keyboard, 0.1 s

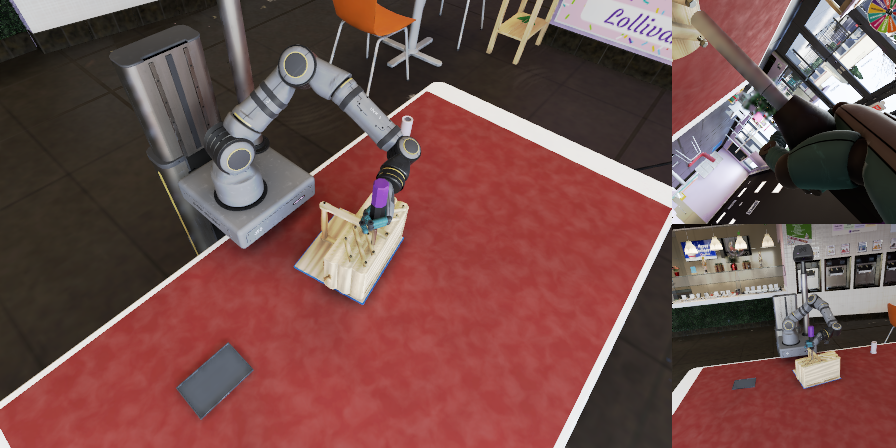R 54 671 523, -88 12 -46, 47 10 -88, 0, tips 31 55 86, 16 28 62, 5 28 61. Base. Camera 946, 1 79 61, 100 -1 0

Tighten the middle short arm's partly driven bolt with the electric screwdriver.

> a2 w9
